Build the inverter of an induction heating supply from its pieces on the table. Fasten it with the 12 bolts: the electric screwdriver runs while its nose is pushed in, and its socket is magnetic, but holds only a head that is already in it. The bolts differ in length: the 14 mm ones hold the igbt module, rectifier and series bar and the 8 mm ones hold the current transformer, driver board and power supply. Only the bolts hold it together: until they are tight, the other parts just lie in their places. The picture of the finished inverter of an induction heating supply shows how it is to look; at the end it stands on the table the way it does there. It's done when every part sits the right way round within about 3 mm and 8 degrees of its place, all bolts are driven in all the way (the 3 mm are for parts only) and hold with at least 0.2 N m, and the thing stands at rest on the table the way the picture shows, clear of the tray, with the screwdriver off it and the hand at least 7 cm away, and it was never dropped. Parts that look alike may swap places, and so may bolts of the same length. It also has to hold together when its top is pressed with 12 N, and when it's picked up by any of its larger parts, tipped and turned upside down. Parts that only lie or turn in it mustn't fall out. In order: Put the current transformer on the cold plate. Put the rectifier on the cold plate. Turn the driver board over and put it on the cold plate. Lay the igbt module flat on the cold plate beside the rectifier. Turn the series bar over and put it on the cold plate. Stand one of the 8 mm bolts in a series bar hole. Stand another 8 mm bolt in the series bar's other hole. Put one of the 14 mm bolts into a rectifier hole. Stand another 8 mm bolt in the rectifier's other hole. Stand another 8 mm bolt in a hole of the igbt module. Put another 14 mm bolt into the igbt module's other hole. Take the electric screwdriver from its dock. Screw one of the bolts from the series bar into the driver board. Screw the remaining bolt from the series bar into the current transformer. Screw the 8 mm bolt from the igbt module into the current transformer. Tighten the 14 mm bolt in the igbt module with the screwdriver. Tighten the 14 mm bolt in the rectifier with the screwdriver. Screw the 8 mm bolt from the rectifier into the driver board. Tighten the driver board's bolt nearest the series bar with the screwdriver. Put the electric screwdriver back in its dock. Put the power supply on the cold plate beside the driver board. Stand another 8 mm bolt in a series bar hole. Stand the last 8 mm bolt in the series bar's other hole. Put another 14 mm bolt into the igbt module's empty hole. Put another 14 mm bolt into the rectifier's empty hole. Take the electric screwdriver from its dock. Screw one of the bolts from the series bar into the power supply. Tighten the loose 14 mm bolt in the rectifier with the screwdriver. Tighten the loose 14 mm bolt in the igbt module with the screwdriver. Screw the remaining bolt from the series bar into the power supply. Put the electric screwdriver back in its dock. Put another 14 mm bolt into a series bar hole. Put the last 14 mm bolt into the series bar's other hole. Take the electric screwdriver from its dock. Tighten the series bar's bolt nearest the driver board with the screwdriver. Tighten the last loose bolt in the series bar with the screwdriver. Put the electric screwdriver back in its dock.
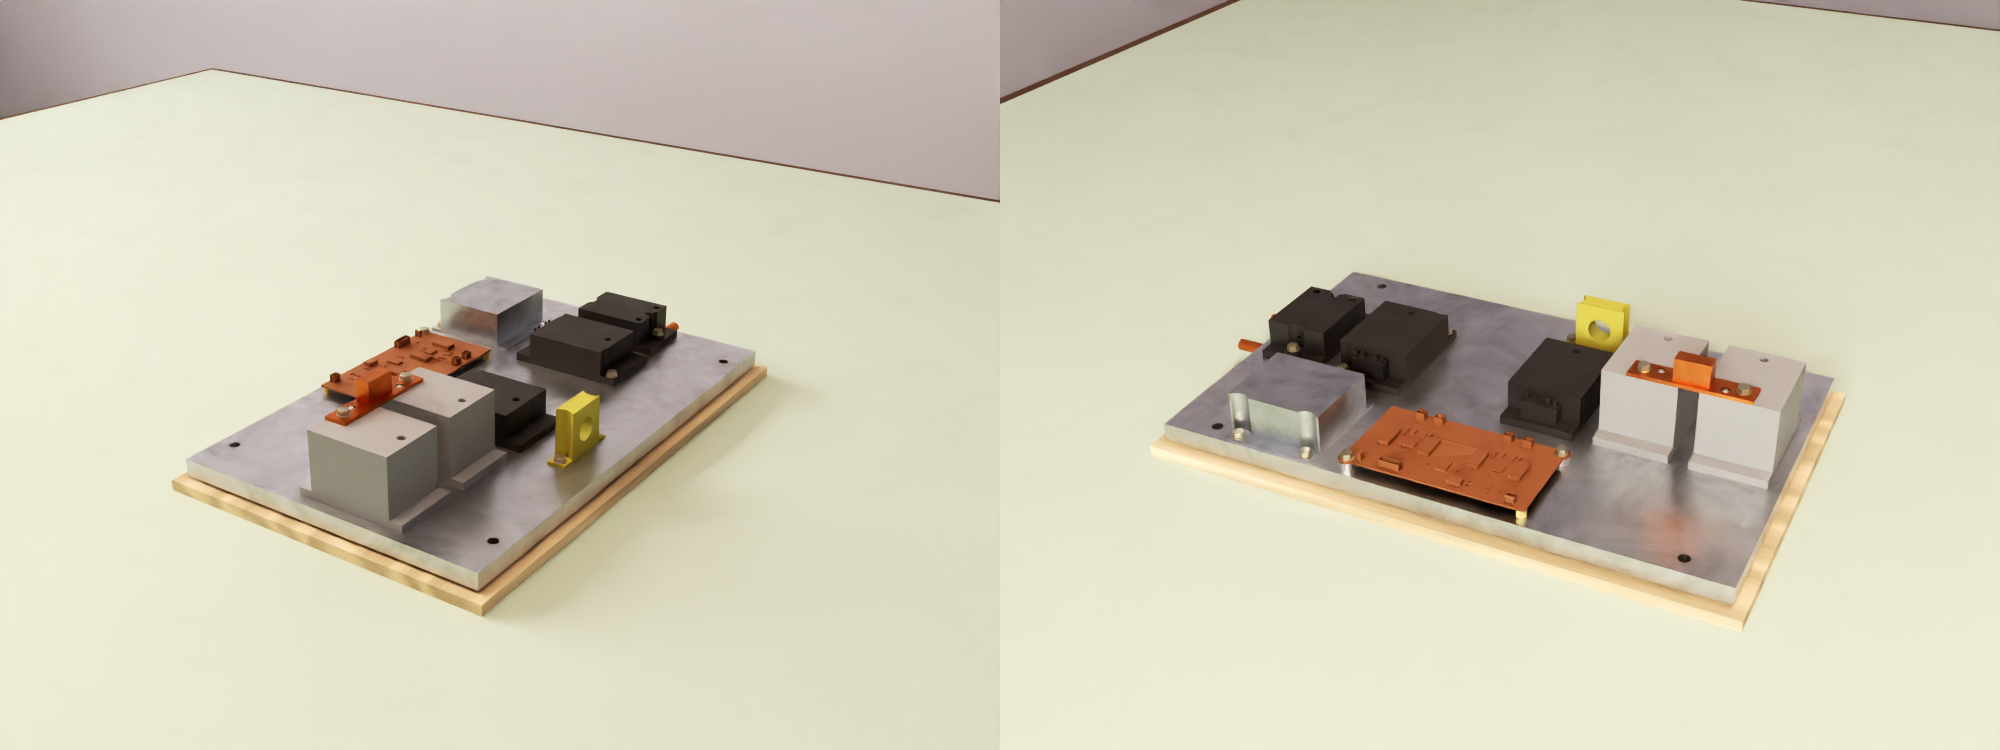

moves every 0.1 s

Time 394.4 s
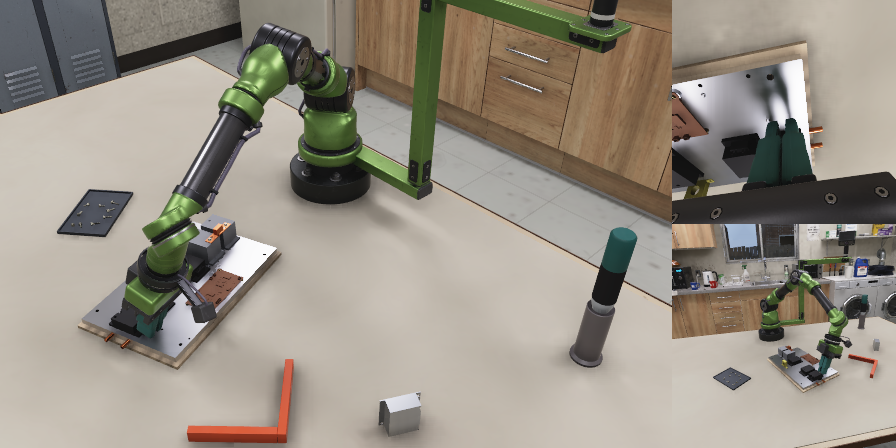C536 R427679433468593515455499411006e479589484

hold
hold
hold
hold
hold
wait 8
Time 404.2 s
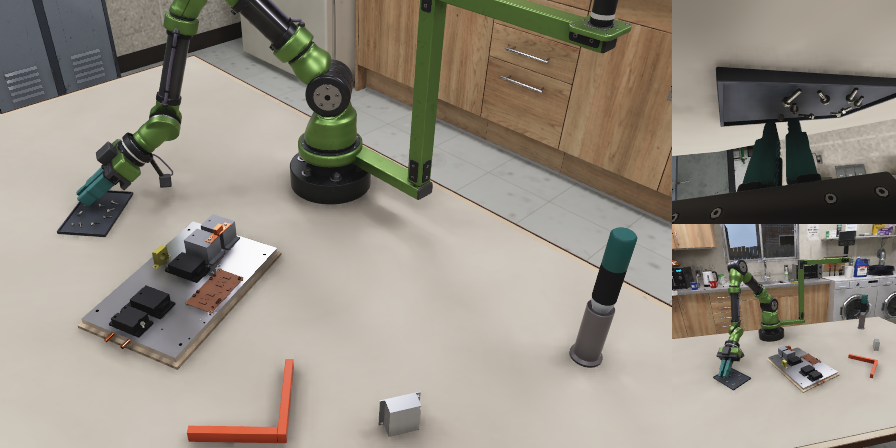C536 R373681524425559472536500407011e444575551

hold
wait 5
R500500500500500500489
hold
hold
hold
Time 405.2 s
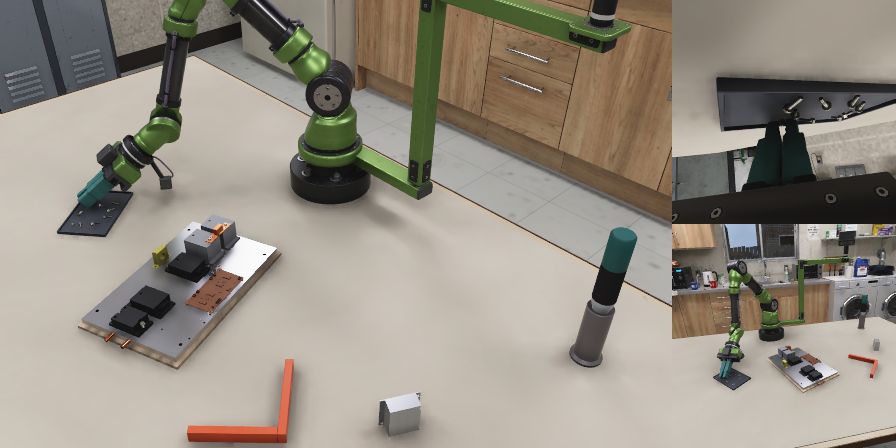C536 R373682524425559472536500407006e443575551

hold
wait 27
R501493498500501499500
R502484495499502497500
R505481488499504492500
R509483480499506488500
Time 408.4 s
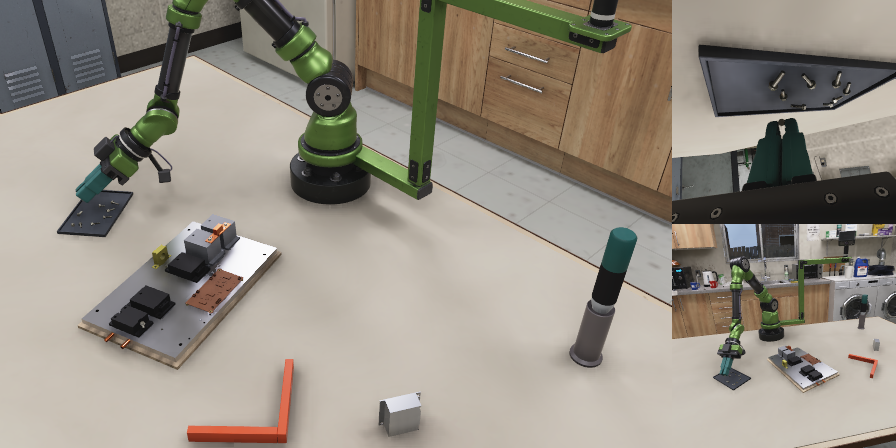C536 R374677521427563473532497405006e448571548

R512486474499508485500
R513490471499508484500
R514493467498508484500
R516494464498508484500
R518494461498509484500
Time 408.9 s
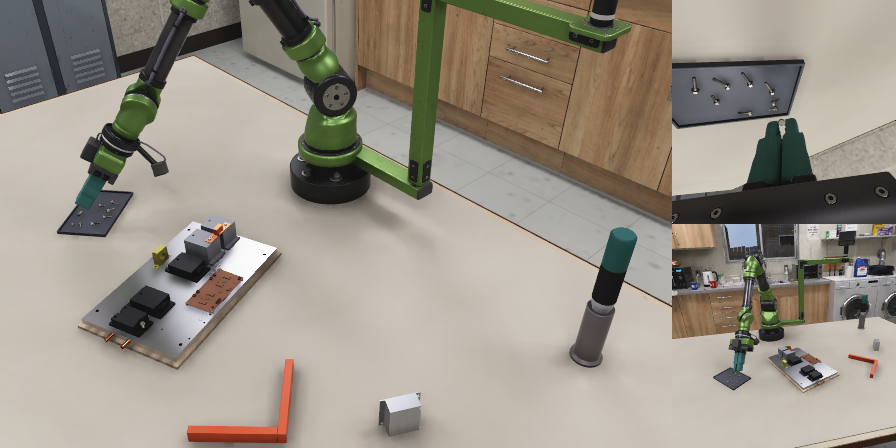C536 R381671505445581481516488402006e460565533

R518495458499509484500
R519497456499508484500
R520498455498508484500
R521499455498508484500
R521500455499508483500
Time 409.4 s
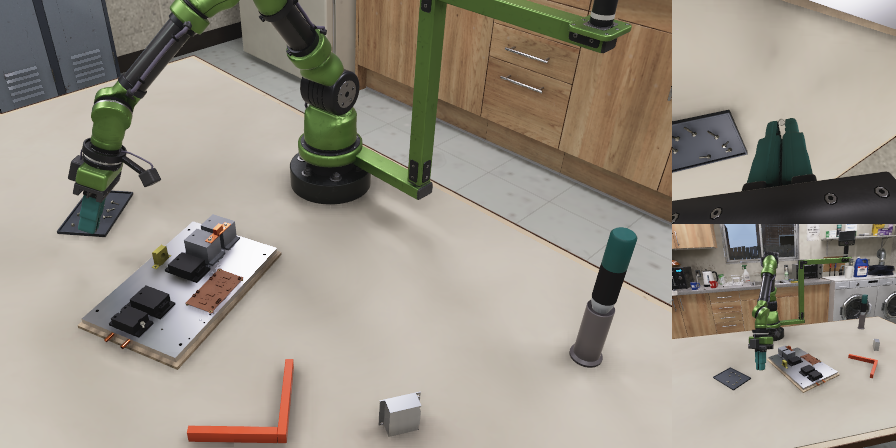C536 R391669482468594486495483401006e466568514

R520501455499508483500
R519501456498508484500
R518501458498508484500
R518502461498508484500
R517503464498509484500
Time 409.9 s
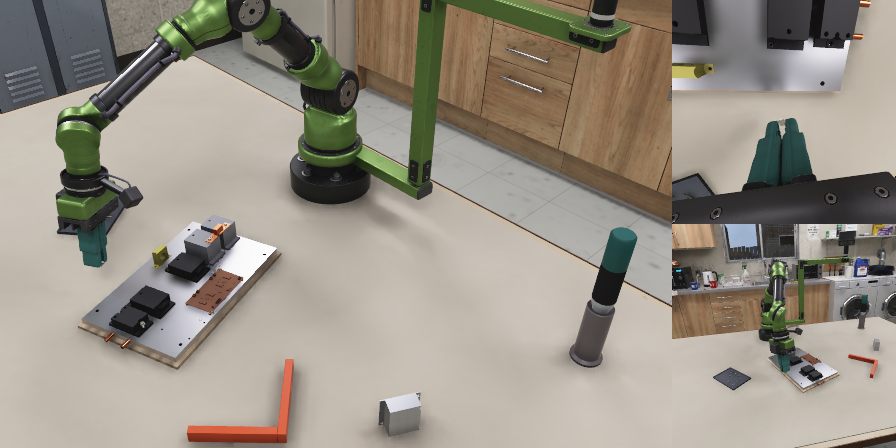C536 R401670459496599486476486404006e462577503

R515504467498509484500
R513505470498508484500
R512508473498508484500
R510511478498507487500
R509514483498505490500
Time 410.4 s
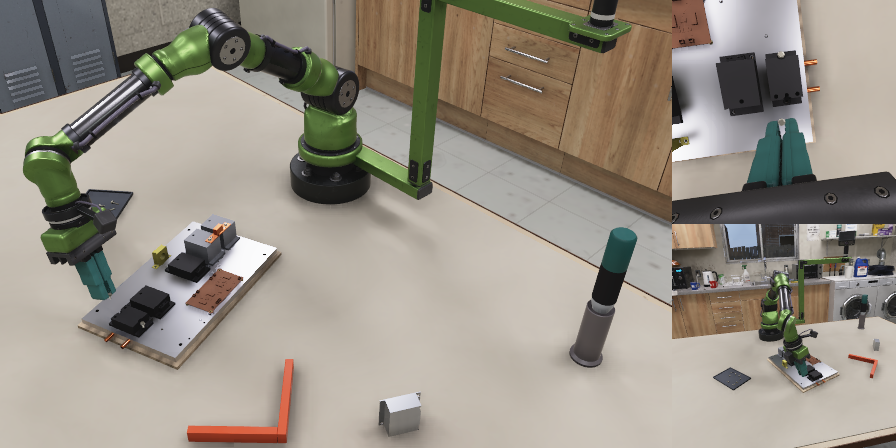C536 R409673444521596482458493409006e454590497

R506513491499503495500
R504510496
R503506498
hold
hold
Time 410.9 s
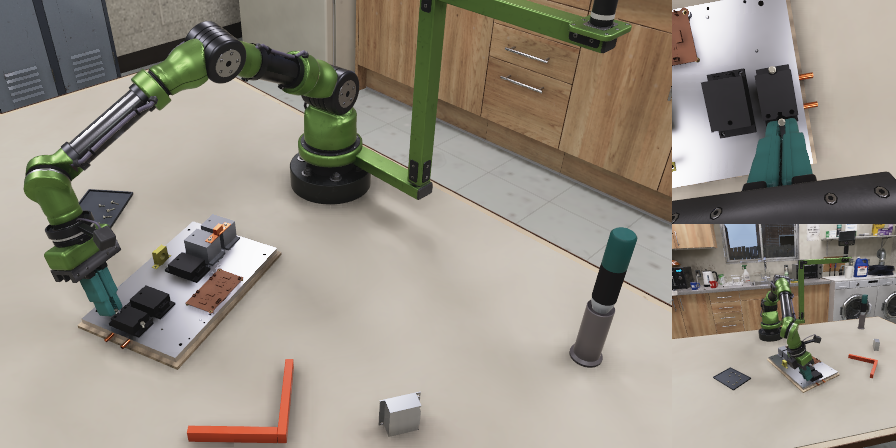C536 R411678441525595481455494411006e453593495

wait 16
R501501500
R501502500501500499500
R501504500
R499504500
hold
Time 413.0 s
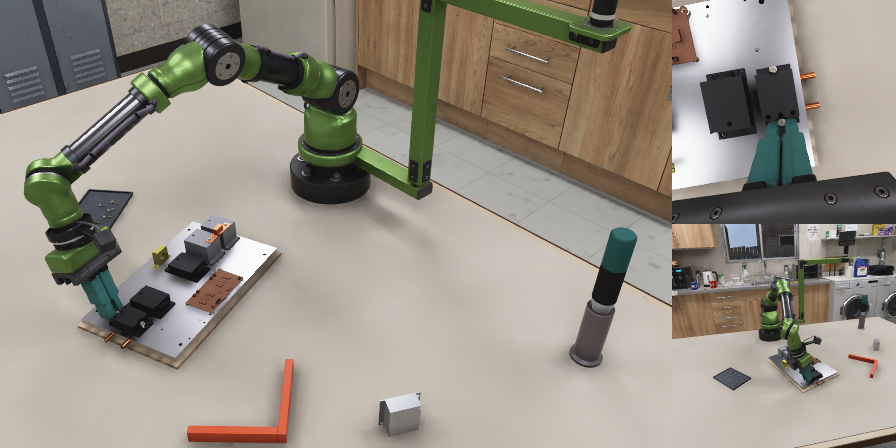C536 R411679441526595482455495411006e453594495

R500500500
hold
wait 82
R500500500500500500514
R500500500500500500507
hold
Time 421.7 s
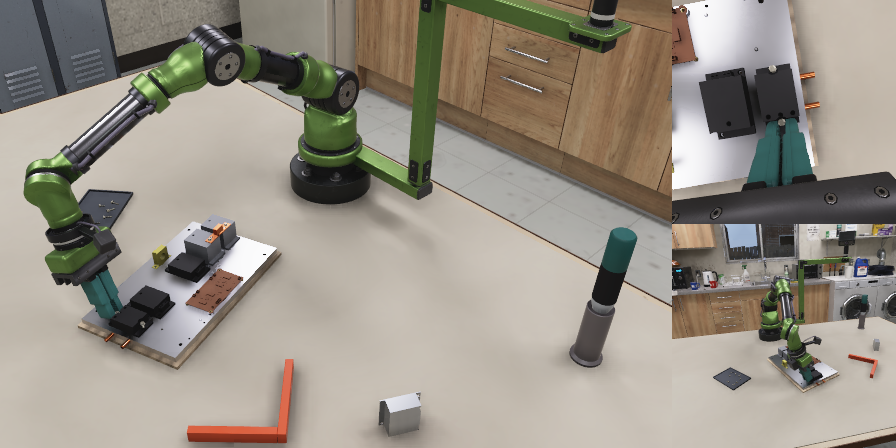C536 R411679441526595482455495411013e453594495

hold
R500499500
R498490502500501500500
R496481504500503500500
R495481508501509500500
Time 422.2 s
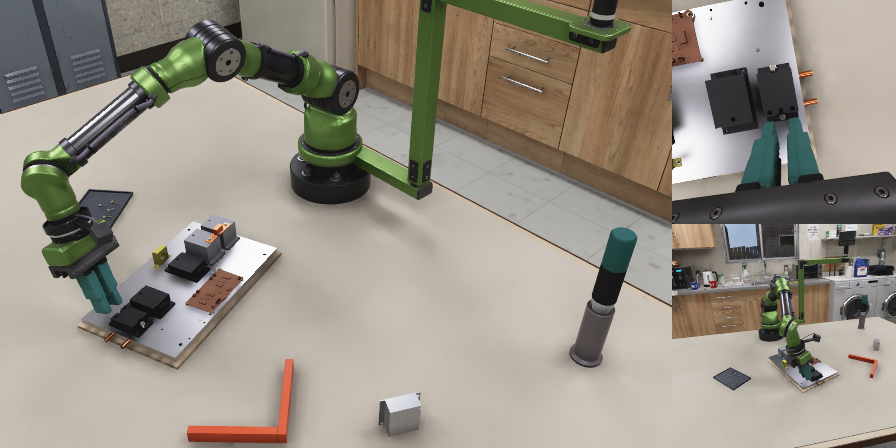C536 R410675442525595481454495412013e453592496

R495487512502514500500
R495491515502517499500
R494494516502518499504
R493496516503518499500
R494497516503518499500
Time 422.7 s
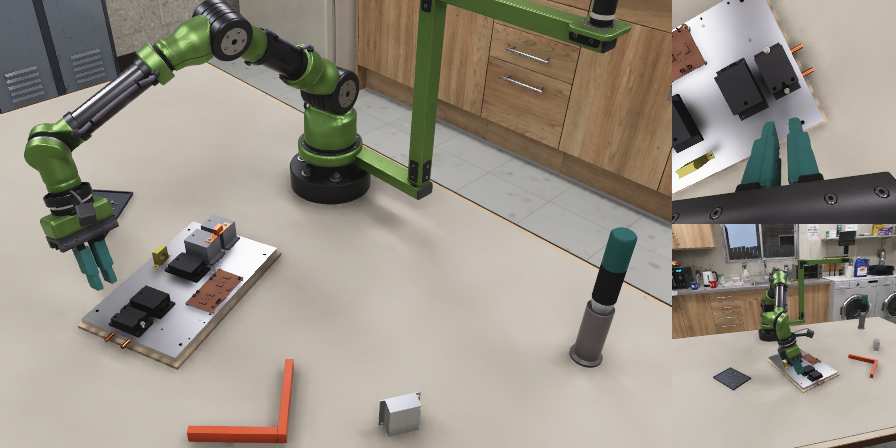C536 R407670449520595478429499429013e456585499

R493497518503518499500
R493497520502518499505
R492498521502518499500
R492498522503518499500
R491499523503518499500
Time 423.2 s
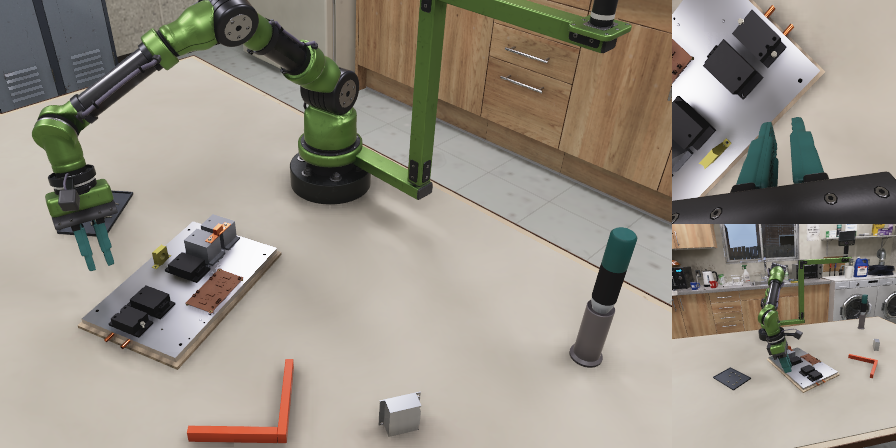C536 R403669460514596477410503457018e459580502

R491499523502518500500
R490500525503518500500
R490499525503518499500
R490500526502518499500
R489500526502518499500
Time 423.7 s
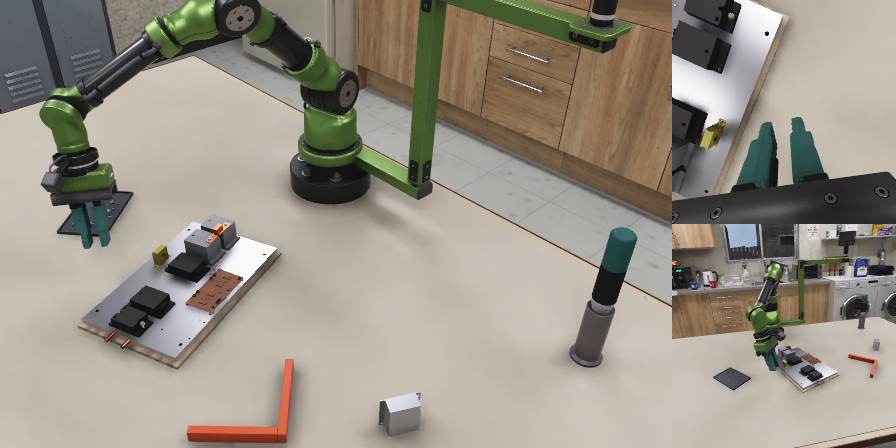C536 R398669474507597477401505490018e460577505

R489500526503518499500
R490501526503518499500
R490502527503518499500
R490502527502518499504
R490502526502518500500
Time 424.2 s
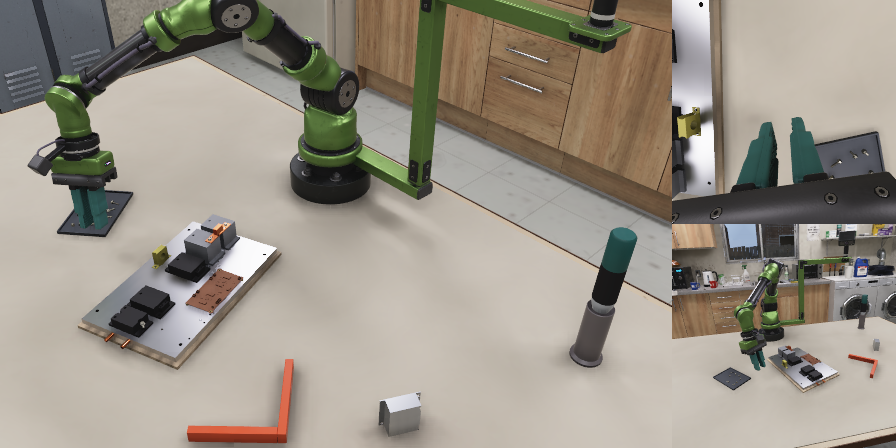C536 R392669488502598480403507524018e459577507

R490502526503518500500
R490502526503518499500
R490503526503518499504
R491503524502518499500
R491503523502518499497
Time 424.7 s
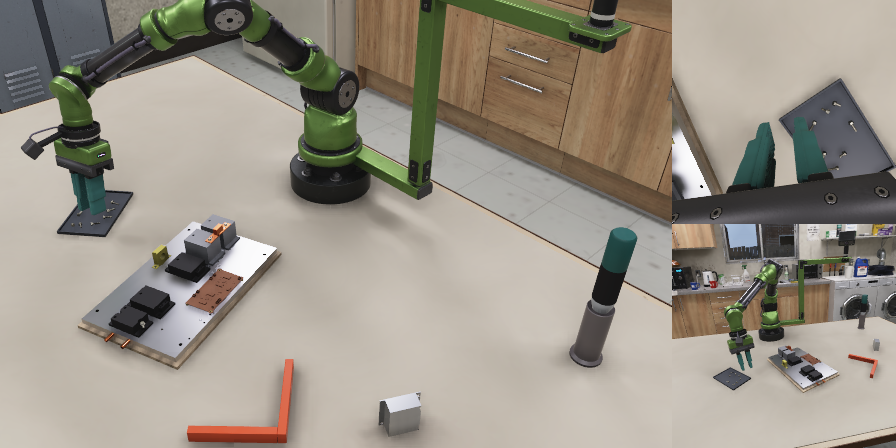C536 R387671502497599485417506555023e457578507

R492504522503518499500
R492504521503518499500
R492504520503518500500
R492504519502518500500
R493505518502518499500
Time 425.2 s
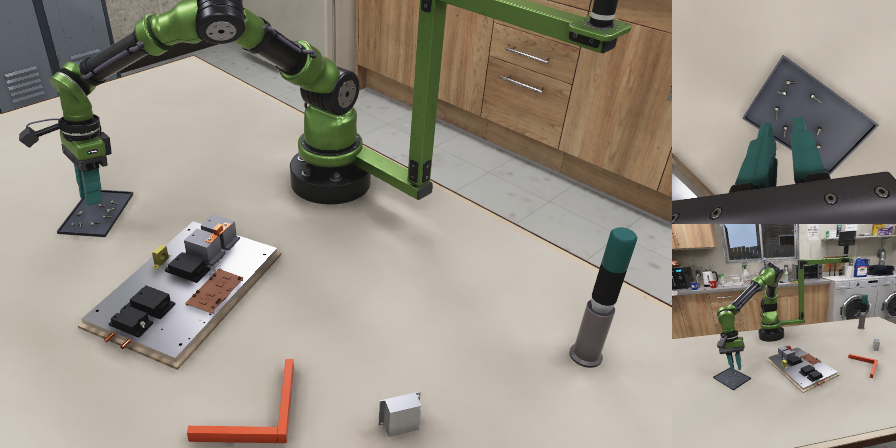C536 R382673513494599491440504580020e454581505

R493506517503518499500
R493509516503517499500
R493511516502517499500
R494513514502515500500
R497514509502511500500
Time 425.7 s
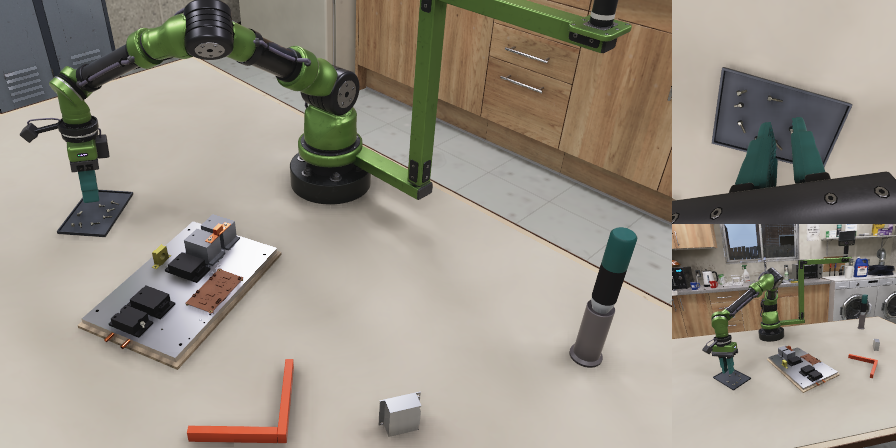C536 R379678521494600497468501595020e450588503

R499514505501507500500
R499512502
R500507500
R500503500
hold
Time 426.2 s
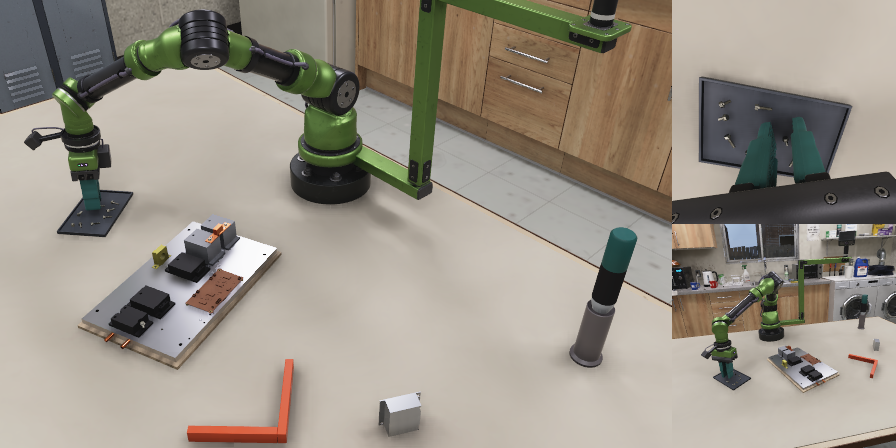C536 R378683523494600498475500597020e448591502

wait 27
R500500500500500500492
hold
hold
hold
hold
hold
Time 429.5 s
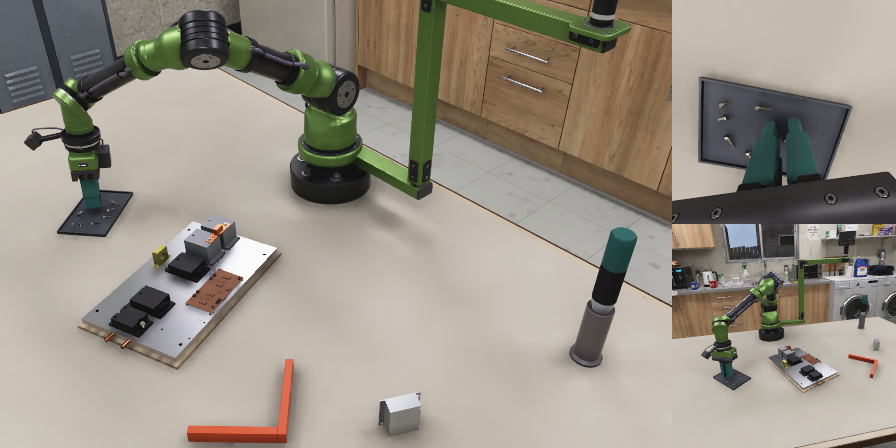C536 R378683523494600498474500597012e448591502

hold
R500502500
R500504499500499500500
R500505499
hold
hold
